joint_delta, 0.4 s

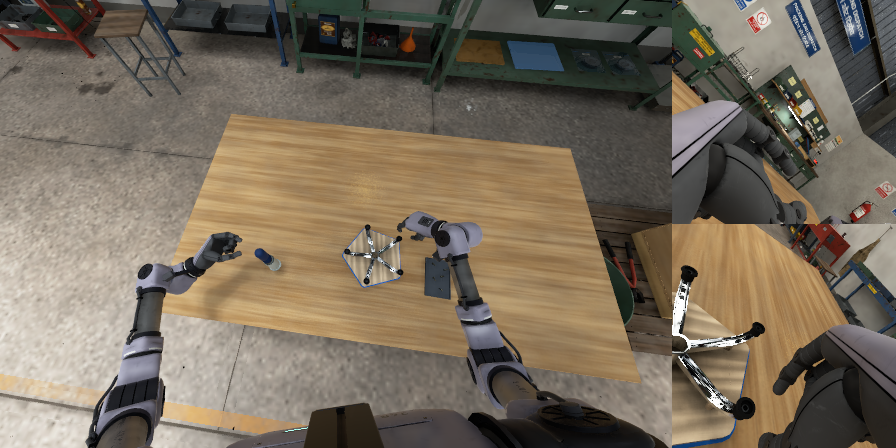R joints -3 21 102 46 -65 -44, 451 -303 104, 9 2 -100, 72 69 8, 21, tips 15 21 124, 23 72 126, 5 43 74, -11 40 66, -27 38 59. L joints 3 34 72 137 -75 -17, 430 264 236, -17 -98 10, -98 16 -10, 12, tips 15 -28 124, 22 -66 125, 5 -43 72, -11 -40 64, -27 -37 58. Torso joints 563. Base. Camera 215 -7 890, 36 -4 -93, -12 -99 0

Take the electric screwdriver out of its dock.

R477500536383541701499t500500500i500500500m500500500r500500500l500500500 L565456328457411424504t500503501i500498501m500500502r500500502l500500502
